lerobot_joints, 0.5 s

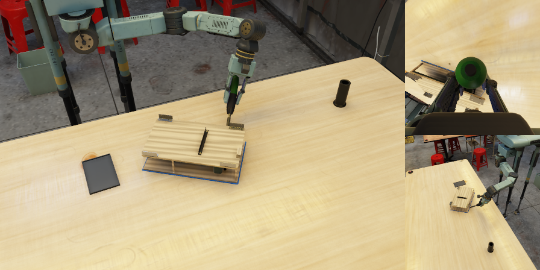R joints -86 91 77 62 69 98 39, 643 445 847, 23 -37 -90, 36 89 -28, 30. Torso joints 559. Base. Camera 1669 -11 1713, -69 23 -68, 34 94 -3
{"j1.pos": -86.4, "j2.pos": 91.5, "j3.pos": 76.8, "j4.pos": 62.1, "j5.pos": 69.2, "j6.pos": 98.2, "j7.pos": 39.1, "grip.pos": 25, "t1.pos": 559.4, "forward.pos": 0.0, "left.pos": 0.0, "turn_left.pos": 0.0}

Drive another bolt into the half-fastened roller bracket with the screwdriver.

{"j1.pos": -91.3, "j2.pos": 91.9, "j3.pos": 76.3, "j4.pos": 73.7, "j5.pos": 75.4, "j6.pos": 91.6, "j7.pos": 46.2, "grip.pos": 1, "t1.pos": 559.5, "forward.pos": 0.0, "left.pos": 0.0, "turn_left.pos": 0.0}
